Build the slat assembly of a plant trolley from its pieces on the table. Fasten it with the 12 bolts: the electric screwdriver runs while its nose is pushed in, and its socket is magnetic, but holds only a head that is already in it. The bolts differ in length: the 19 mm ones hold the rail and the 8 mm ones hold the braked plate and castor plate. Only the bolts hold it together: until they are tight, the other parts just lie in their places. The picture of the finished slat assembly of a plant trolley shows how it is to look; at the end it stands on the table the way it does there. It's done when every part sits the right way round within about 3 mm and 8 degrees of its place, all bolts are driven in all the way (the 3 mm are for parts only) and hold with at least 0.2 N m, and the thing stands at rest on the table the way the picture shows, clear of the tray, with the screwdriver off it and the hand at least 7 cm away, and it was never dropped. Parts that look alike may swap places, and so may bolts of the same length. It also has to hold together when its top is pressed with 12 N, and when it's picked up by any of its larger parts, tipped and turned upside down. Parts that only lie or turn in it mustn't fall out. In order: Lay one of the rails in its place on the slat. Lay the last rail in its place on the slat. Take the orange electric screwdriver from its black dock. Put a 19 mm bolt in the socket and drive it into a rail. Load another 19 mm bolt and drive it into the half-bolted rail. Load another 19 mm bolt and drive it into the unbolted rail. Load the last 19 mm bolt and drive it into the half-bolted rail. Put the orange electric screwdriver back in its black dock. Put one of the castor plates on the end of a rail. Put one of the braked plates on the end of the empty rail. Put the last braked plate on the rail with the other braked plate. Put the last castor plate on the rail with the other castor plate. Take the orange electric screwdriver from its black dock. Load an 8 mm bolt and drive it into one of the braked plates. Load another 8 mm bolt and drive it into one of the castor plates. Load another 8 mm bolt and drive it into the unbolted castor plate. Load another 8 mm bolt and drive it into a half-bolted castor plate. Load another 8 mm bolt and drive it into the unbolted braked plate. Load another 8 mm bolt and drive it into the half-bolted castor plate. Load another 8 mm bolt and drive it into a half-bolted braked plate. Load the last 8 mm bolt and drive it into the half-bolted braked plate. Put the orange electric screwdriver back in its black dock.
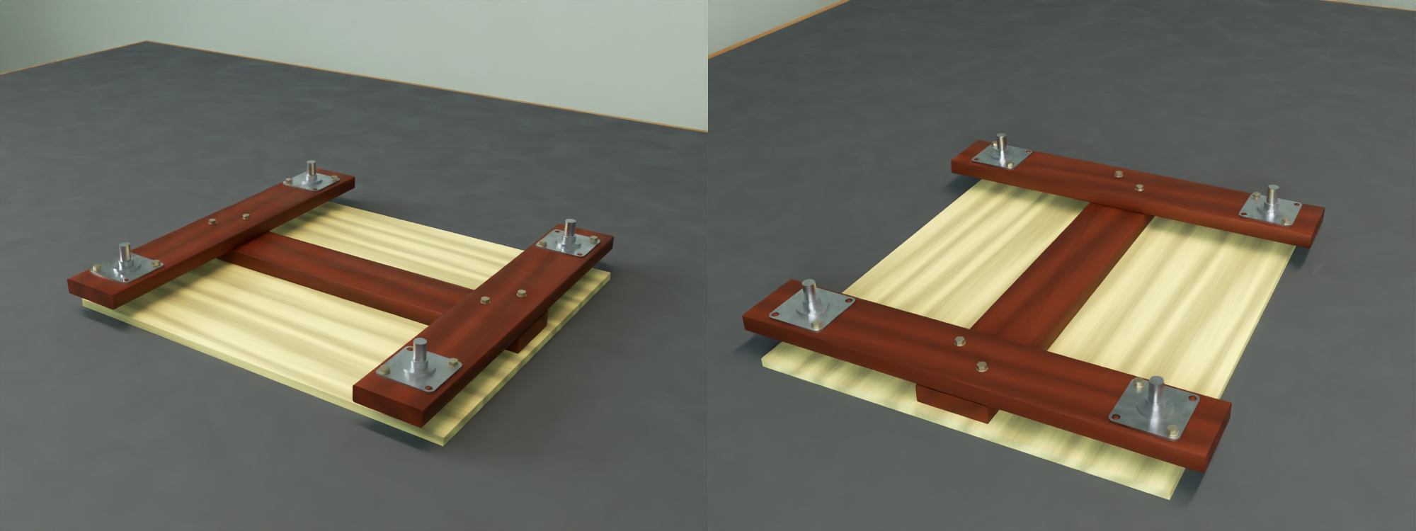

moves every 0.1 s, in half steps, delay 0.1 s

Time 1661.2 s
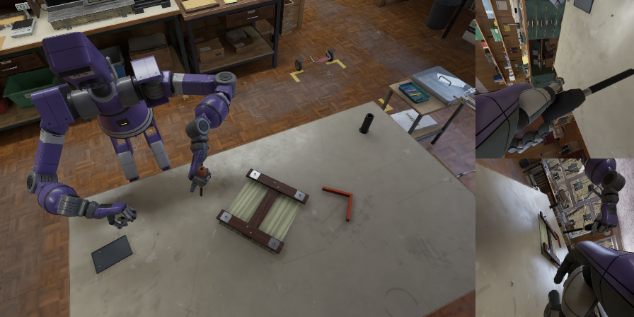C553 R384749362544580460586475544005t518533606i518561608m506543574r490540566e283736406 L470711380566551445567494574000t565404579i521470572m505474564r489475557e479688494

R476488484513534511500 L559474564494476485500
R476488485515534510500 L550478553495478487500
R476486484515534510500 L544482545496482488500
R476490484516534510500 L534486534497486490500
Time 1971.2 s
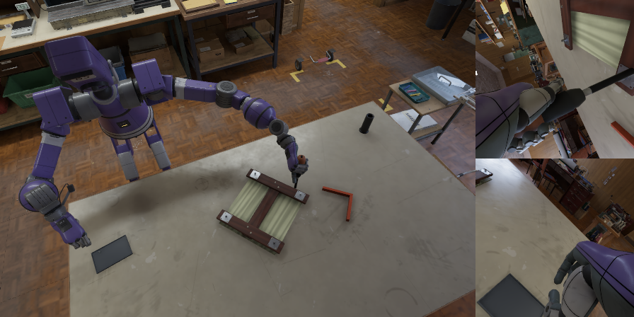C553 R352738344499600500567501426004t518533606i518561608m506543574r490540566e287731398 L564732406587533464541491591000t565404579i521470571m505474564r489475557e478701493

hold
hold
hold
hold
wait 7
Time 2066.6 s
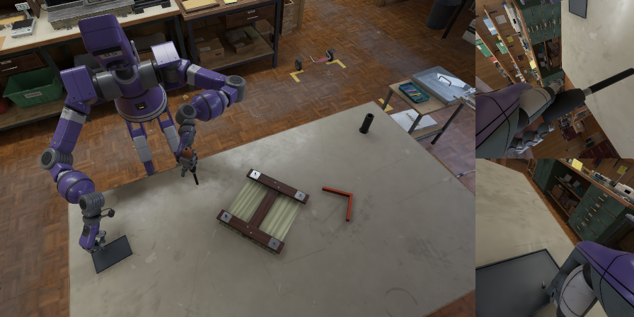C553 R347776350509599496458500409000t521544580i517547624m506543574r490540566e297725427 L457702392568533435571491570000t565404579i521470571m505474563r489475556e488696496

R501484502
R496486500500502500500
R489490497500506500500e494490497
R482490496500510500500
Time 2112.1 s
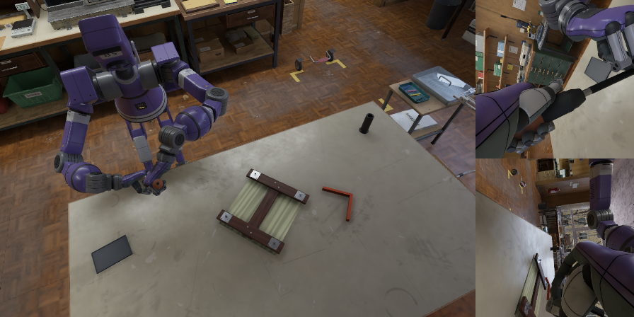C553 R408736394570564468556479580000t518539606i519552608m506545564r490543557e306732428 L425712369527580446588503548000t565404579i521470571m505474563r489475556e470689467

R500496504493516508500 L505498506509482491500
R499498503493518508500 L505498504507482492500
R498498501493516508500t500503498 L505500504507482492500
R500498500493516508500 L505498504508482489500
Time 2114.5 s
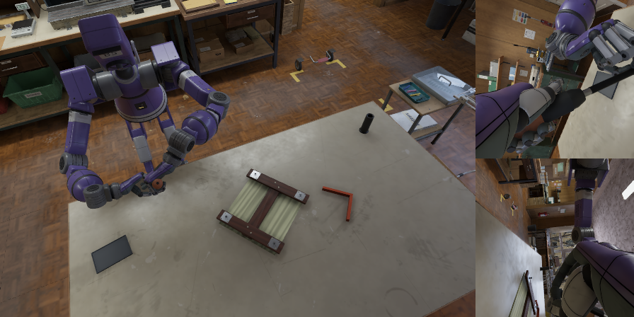C553 R408736394582557490535466587000t518539607i519552608m506545564r490543557e313732426 L423711367506576435595516528000t565404579i521470571m505474563r489475556e471695469

R500502500 L500498500501500502500
R500502500 Le503494501
Ri501496498
hold
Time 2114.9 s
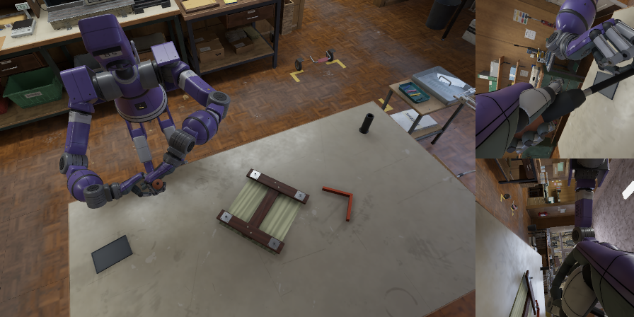C553 R408736394581557490535466587000t518539607i519552607m506545564r490543557e313732426 L423711367506576435595517528000t565404579i521470571m505474563r489475556e471695469

hold
hold
hold
hold
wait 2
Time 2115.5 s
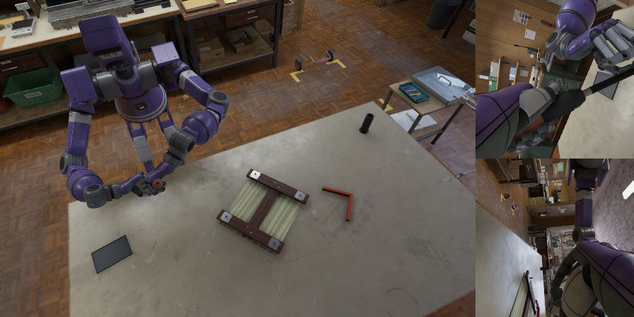C553 R408736394581557489535466587000t518539607i520552608m506545564r490543557e312732426 L423711367506576435595517528000t565404579i521470571m505474563r489475556e471694469

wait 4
R498502501i500497498r500499501
R498504501m500500501
R497506504
R497508504r500500501
R497508504t501503498m500499501
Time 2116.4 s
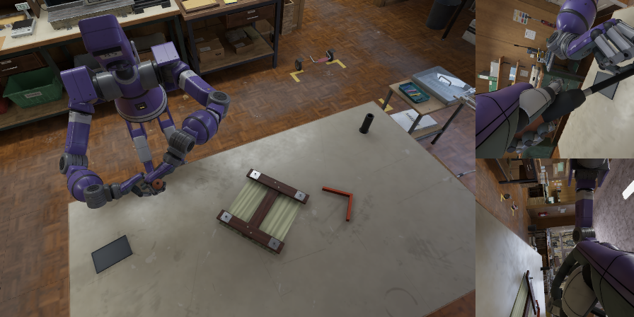C553 R408737395581557489535466587000t517539607i519552608m506545565r490542557e312732426 L423711367506576435595517528000t565404579i521470571m505474563r489475556e471694469

R497506504r500500501
R497508504t500502499i500498499m500500501
R497508504m500500501
Rr500500501
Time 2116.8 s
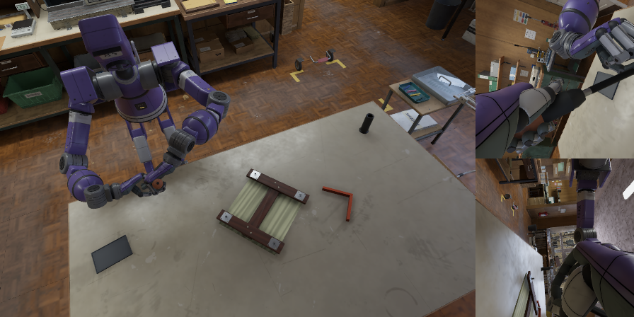C553 R407738395581557489535466587000t518540606i519551607m506544566r490542558e311733427 L423711367506576435595517528000t565404579i521470571m505474563r489475556e471694469

Rm500500501
hold
hold
hold
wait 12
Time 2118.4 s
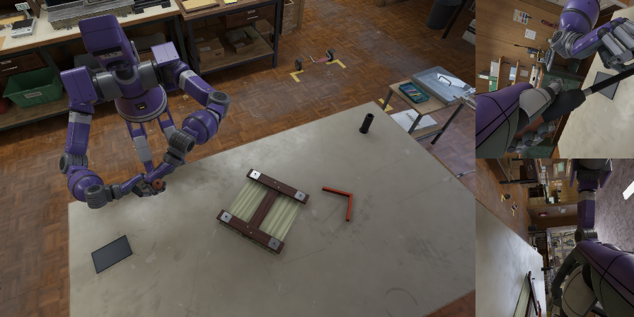C553 R407739396581557489535466587000t517540606i519551607m506544567r490542559e311734427 L423711367506576435595517528000t565404579i521470571m505474563r489475556e471694469

hold
hold
hold
hold
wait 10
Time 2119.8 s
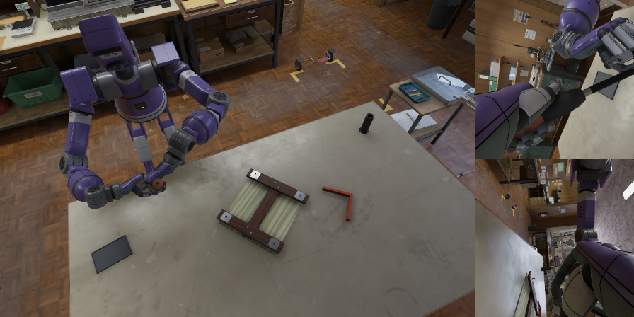C553 R407739396581557489535466587000t517540606i519551607m506544567r490542559e311734427 L423711367506576435595517528000t565404579i521470571m505474563r489475556e471694469

hold
hold
hold
hold
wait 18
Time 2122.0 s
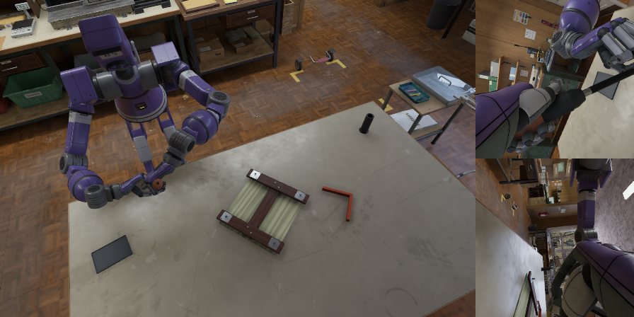C553 R407739396581557489535466587000t517540606i519551607m506544567r490542559e311734427 L423711367506576435595517528000t565404579i521470571m505474563r489475556e471694469

hold
R498500501
R492494502t500501500i500500499m500500502r500499502 L504492498
R483488502t500499500i499503500m500500505r500498504e479490500 L508484494
R469480501501504502500t500494501i499509501r500499505 L514474493502498499500
R456478498503508505500t500497500i499504501m500501504r500499505 L522472495501496497500
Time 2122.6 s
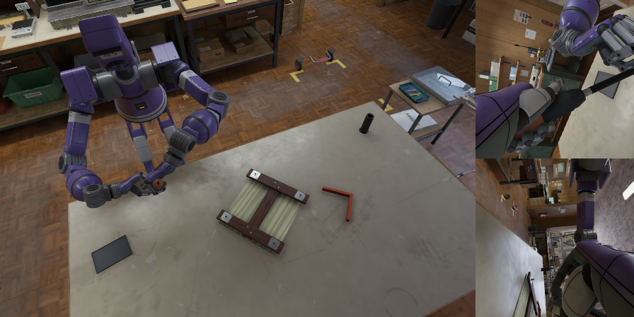C553 R405738396581557489535466587000t517540606i519552607m506544569r490541561e309733427 L424709367506576435595517528000t565404579i521470571m505474563r489475556e471694468

R454482490505516509500t500494500i499507500m500500502 L533480512497492495500
R457490482506524511500m500500502 L548494531496488493500
R457498475507528514500 L565506551496482488500
R459500470508532516500m500500502 L574514563495480487500
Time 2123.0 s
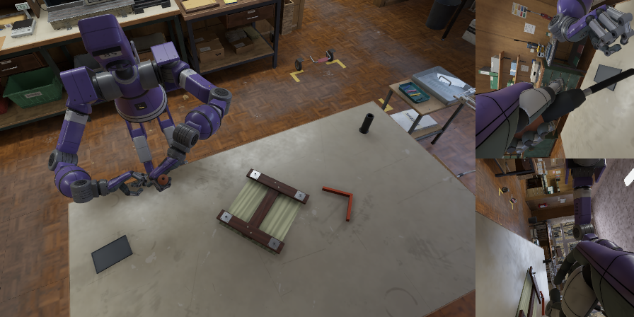C553 R396735393576562482547466581003t517534606i518560607m506544573r490540566e299730429 L431706369512574434593514533000t565404579i521470571m505474563r489475556e474691472

R458500468508534516500 L581514568494478485500e555498584
R461502469507534517500 L584516569494476485500
R462504470507534517500 L581514568494476485500
R461504469508534516500 L580514566495478487500
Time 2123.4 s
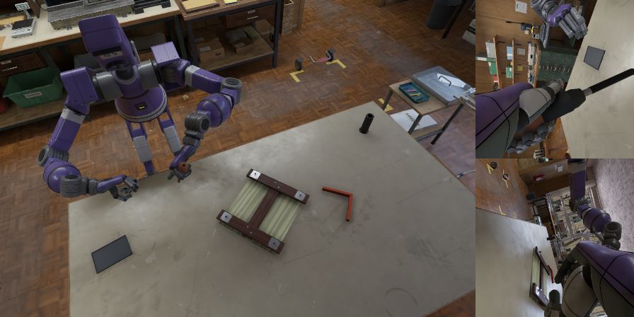C553 R386735386562572469569469565005t517533606i518562607m507544575r490540566e290726431 L449709383531569434588506548000t565404579i521470571m505474563r489475556e486692489

R462502470508534516500 L579512565495478487500
R465502471508536516500 L580514566494476485500e521496584
R472502476509534513500 L578514567494476485500
R475502479511534512500 L579518569496476484500
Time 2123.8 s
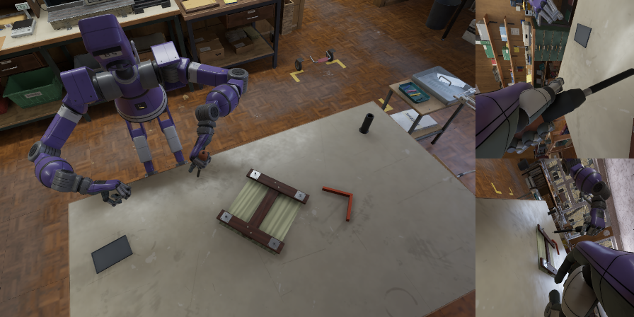C553 R378736379543581460587475543005t517533606i518562607m507544575r490540566e283720432 L467711397549561438579500562000t565404579i521470571m505474563r489475556e492693507

R482502487512534514500 L579520569497478486500
R488500490513534511500 L578514567494478485500
R493500495515534510500 L580516566494476485500
R496500497516534510500 L581516564494476485500
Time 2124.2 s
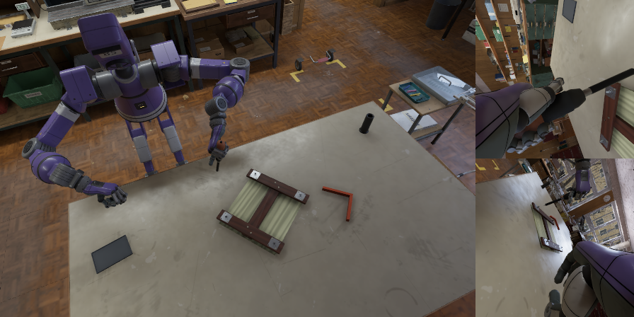C553 R373737376525588458597481517005t517533606i518562607m507544575r490540566e281716432 L485715412566551445567495574000t565404579i521470571m505474563r489475556e494692526

R498498496517534507500 L583516563493476486500
R499500498516534505500 L577518561493478488500
R497500499516536505500 L571520558495480487500
R496500497518534504500 L560522550496482488500
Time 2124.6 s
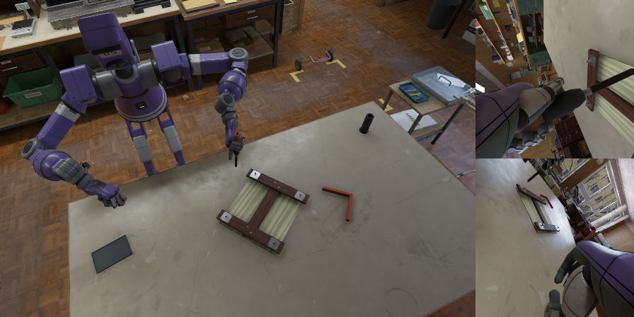C553 R372737375511593464599485493005t517533606i518562607m507544575r490540566e283715430 L501718424578542453554493584000t565404579i521470571m505474563r489475556e492689540

R495500496519534501500 L546528539498486492500
R495500496519536501500 L533536528499490494500
R496500497516534501500 L520542517498494496500
R498500496518534500500 L511544508
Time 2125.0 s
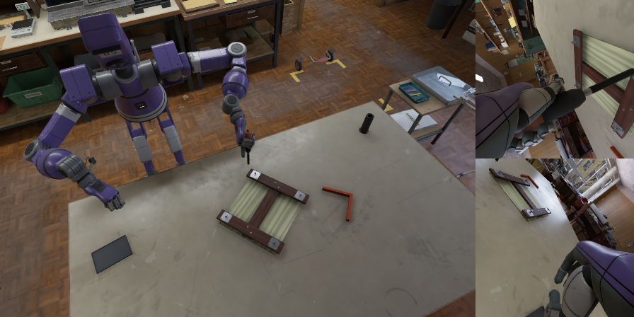C553 R370737375500597477592491463005t517533606i518562607m507544575r490540566e286715428 L514724435586534462543491590000t565404579i521470571m505474563r489475556e491687546

R496502497517534498500 L504532503
R495502496516534496500 L500520500
R494502497514528497500 L498510501
R495500498512524498500e504496491
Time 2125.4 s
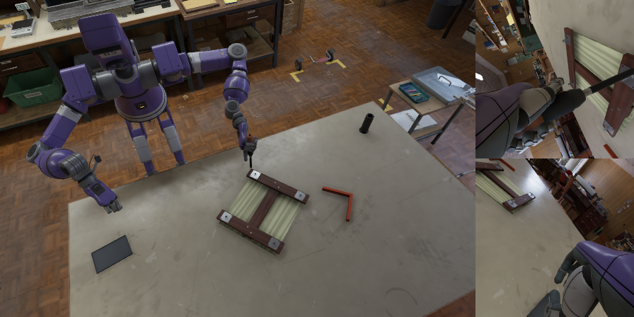C553 R370738375498599490580495440005t517533606i518562607m507544575r490540566e289716427 L515731436587533463542492591000t565404579i521470571m505474563r489475556e491688546

R497500499510520497500
R497498499508516498500
R497498499505512497500
R497500499504506498500
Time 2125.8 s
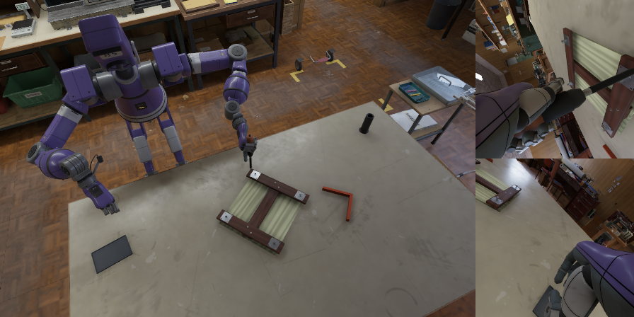C553 R369738375499600498569499428005t517533606i518562607m507544575r490540566e290716425 L515732436587533463542492591000t565404579i521470571m505474563r489475556e491689546

hold
hold
hold
hold
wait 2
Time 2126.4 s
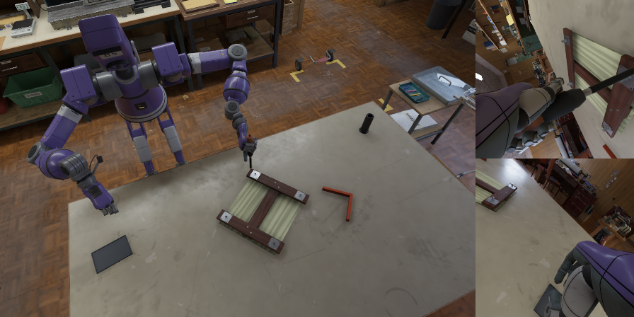C553 R368738375499600499567500426005t517533606i518562607m507544575r490540566e290716425 L515732436587533463542492591000t565404579i521470571m505474563r489475556e491689546

hold
hold
hold
hold
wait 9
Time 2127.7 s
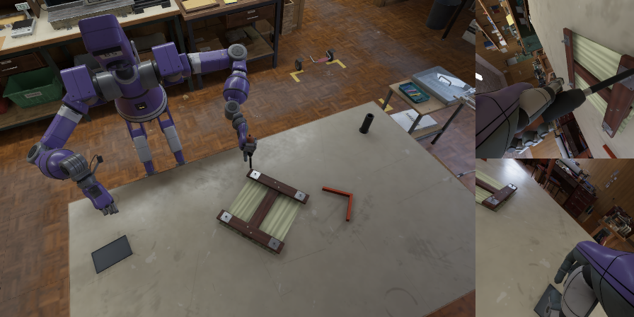C553 R368738375499600499568500426005t517533606i518562607m507544575r490540566e290716425 L515732436587533463542492591000t565404579i521470571m505474563r489475556e491689546

hold
hold
hold
hold
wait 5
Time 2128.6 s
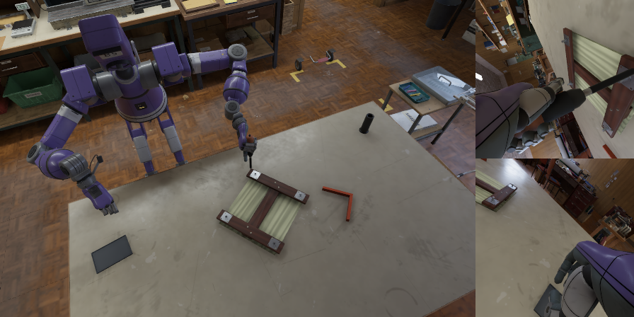C553 R368738375499600499568500426005t517533606i518562607m507544575r490540566e290716425 L515732436587533463542492591000t565404579i521470571m505474563r489475556e491689546

hold
hold
hold
hold
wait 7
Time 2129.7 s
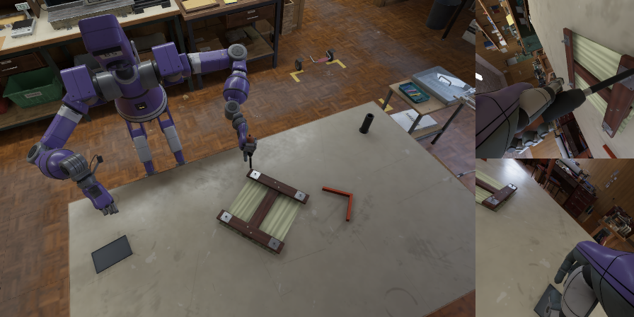C553 R368738375499600499568500426005t517533606i518562607m507544575r490540566e290716425 L515732436587533463542492591000t565404579i521470571m505474563r489475556e491689546

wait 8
L500498500
L505500497
L512500493
L517502489
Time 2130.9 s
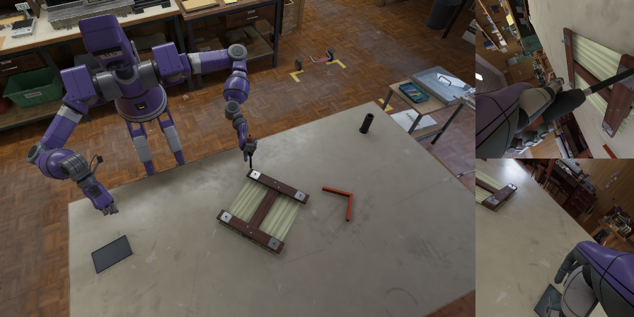C553 R368738375499600499568500426005t517533606i518562607m507544575r490540566e290716425 L516732436587533463542492591000t565404579i521470571m505474563r489475556e491689546

L517502489
L511504492
L505504497
L502504499
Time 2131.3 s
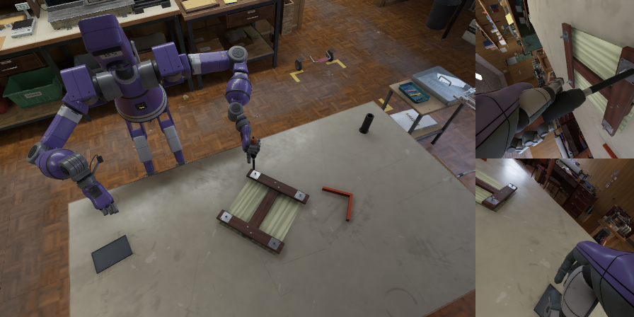C553 R368738375499600499568500426005t517533606i518562607m507544575r490540566e290716425 L519733434587533463542492591000t565404579i521470571m505474563r489475556e491690544

hold
L500502500
L500502500
hold
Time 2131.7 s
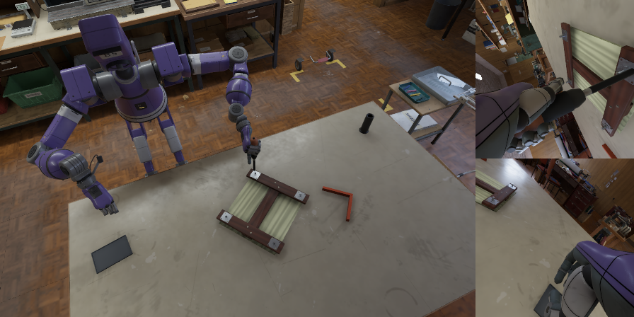C553 R368738375499600499568500426005t517533606i518562607m507544575r490540566e290716425 L519733433587533463542492591000t565404579i521470571m505474563r489475556e491691543

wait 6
L498500501
L498502501
hold
L500502500
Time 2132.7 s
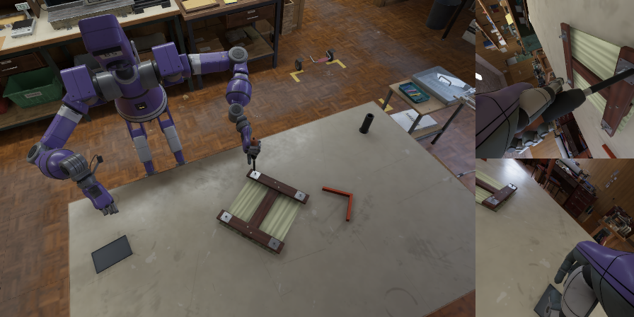C553 R368738375499600499568500426005t517533606i518562607m507544575r490540566e290716425 L519734433587533463542492591000t565404579i521470571m505474563r489475556e491691543

hold
hold
hold
hold
hold
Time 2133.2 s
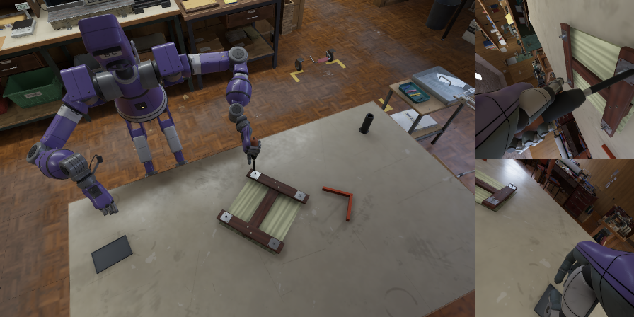C553 R368738375499600499568500426005t517533606i518562607m507544575r490540566e290716425 L519734433587533463542492591000t565404579i521470571m505474563r489475556e491691543

hold
hold
hold
hold
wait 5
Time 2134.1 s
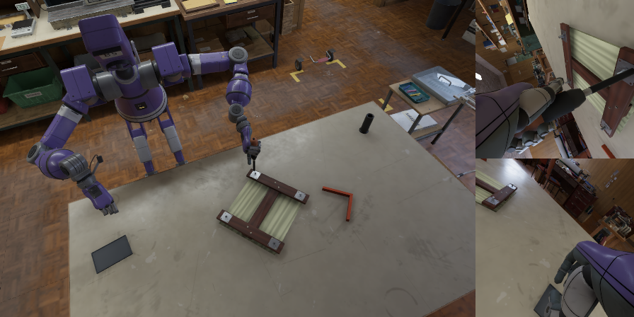C553 R368738375499600499568500426005t517533606i518562607m507544575r490540566e290716425 L519734433587533463542492591000t565404579i521470571m505474563r489475556e491691543

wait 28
L501500497
L503500496
L503500496
L503498496
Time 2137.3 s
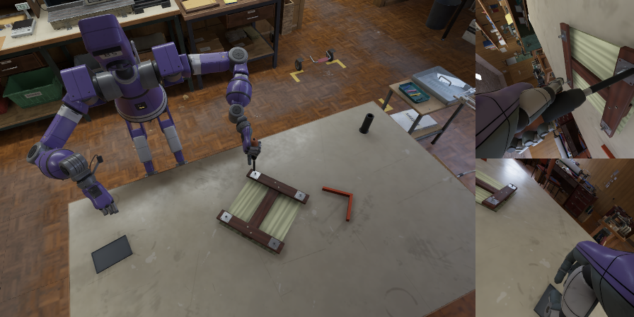C553 R368738375499600499568500426005t517533606i518562607m507544575r490540566e290716425 L520735433587534463542492591000t565404579i521470570m505474563r489475556e491691543

Li500500497
L501498497
L501498497
L501498497
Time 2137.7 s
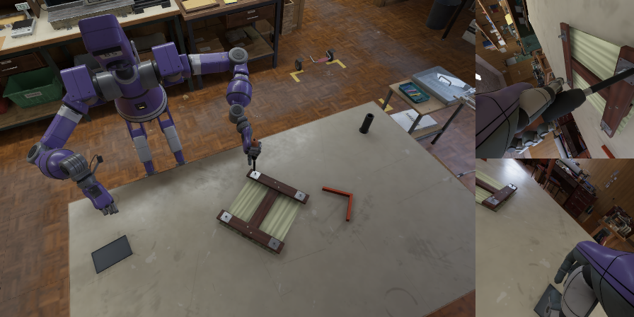C553 R368738375499600499568500426005t517533606i518562607m507544575r490540566e290716425 L520735432587534463542491590000t565404579i521470570m505474563r489475556e492691542

hold
hold
L500500500
L499500503
hold
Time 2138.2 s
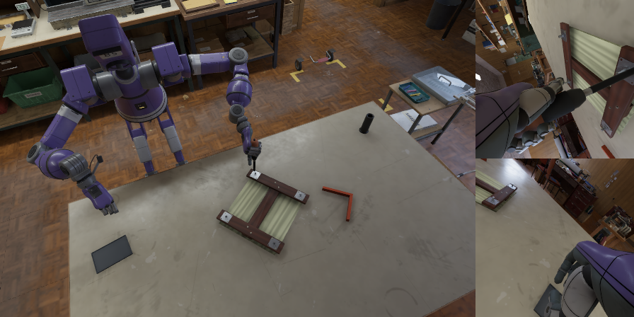C553 R368738375499600499568500426005t517533606i518562607m507544575r490540566e290716425 L520734432587534463542491590000t565404579i521470570m505474563r489475556e492691542

hold
hold
hold
hold
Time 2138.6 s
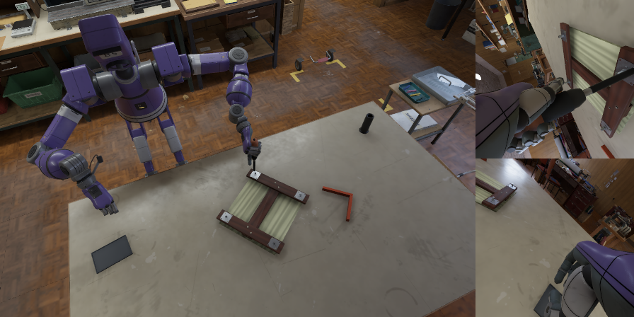C553 R368738375499600499568500426005t517533606i518562607m507544575r490540566e290716425 L520735433587534463542491591000t565404579i521470570m505474563r489475556e492691543

L500498500
hold
L500500500
L500504500
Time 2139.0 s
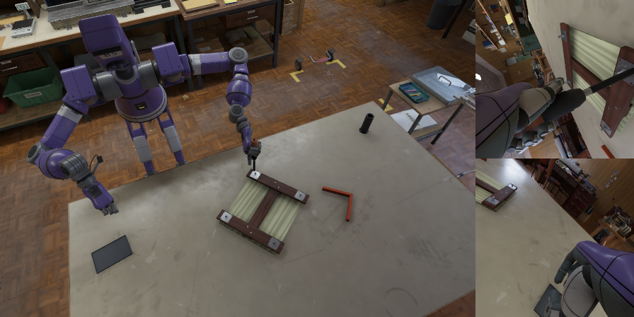C553 R368738375499600499568500426005t517533606i518562607m507544575r490540566e290716425 L520735433587534463542492590000t565404579i521470570m505474563r489475556e492691543

L500506500
L500508500
L500510500
R500502500 L500512500
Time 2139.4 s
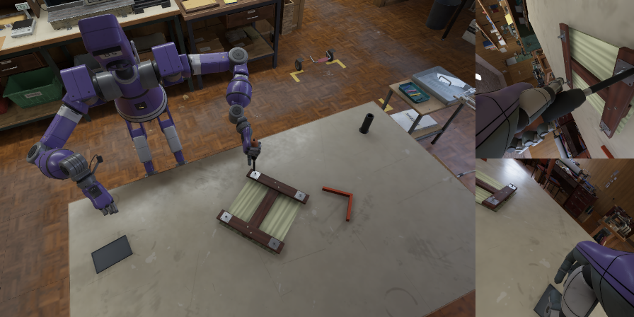C553 R368738375500600499568500426005t517533606i518562607m507544575r490540566e290716425 L519735433587534463542492590000t565404579i521470570m505474563r489475556e492691543

hold
hold
L500508500
hold
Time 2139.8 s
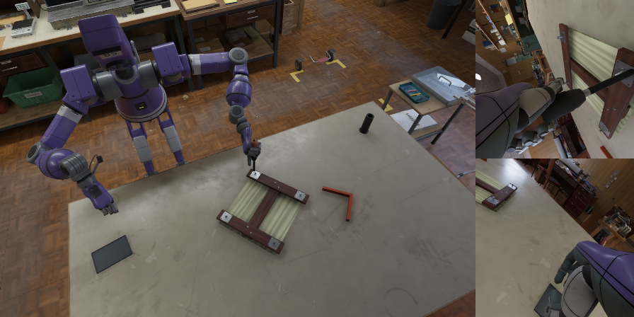C553 R368738375500600499568500426005t517533606i518562607m507544575r490540566e290716425 L519736433587534463542492590000t565404579i521470570m505474563r489475556e492692542

hold
hold
hold
L500508500
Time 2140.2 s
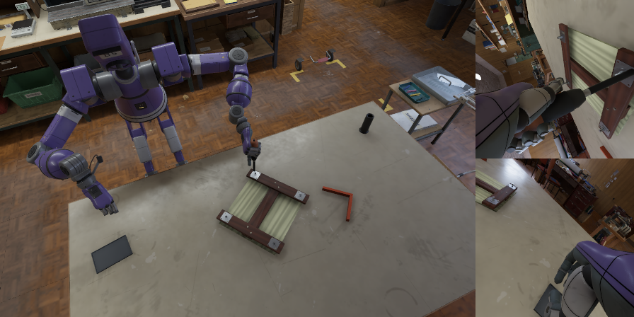C553 R368738375500600499568500426005t517533606i518562607m507544575r490540566e290716425 L519736433587534463542492590000t565404579i521470570m505474563r489475556e492692542

hold
hold
L502510499
hold
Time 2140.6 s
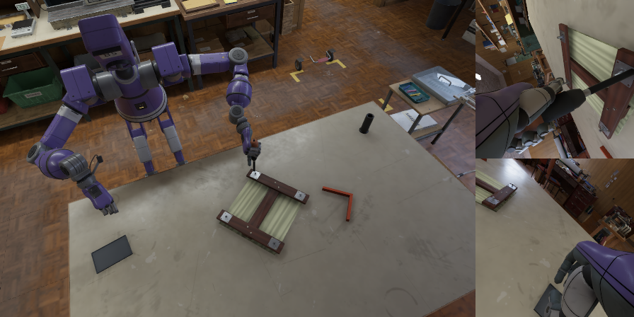C553 R368738375500600499568500426005t517533606i518562607m507544575r490540566e290716425 L519736433587534463542492590000t565404579i521470570m505474563r489475556e492692542

hold
L500508500499498498500
hold
hold
